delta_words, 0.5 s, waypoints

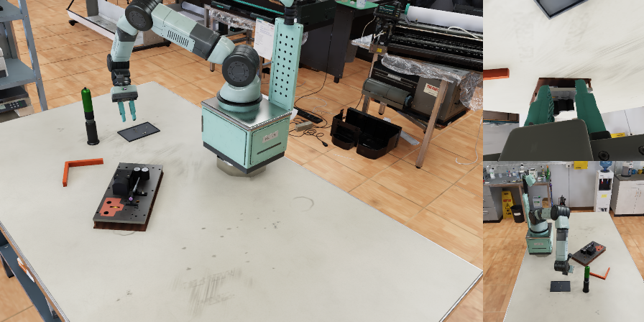R -396 820 1541, 25 76 -60, 92 2 40, 28. Camera 933, 3 54 84, 100 -5 0

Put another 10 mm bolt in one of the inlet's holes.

R right 38 down 36 away 127 tipnear 18 cw 18 tipright 5 close 2
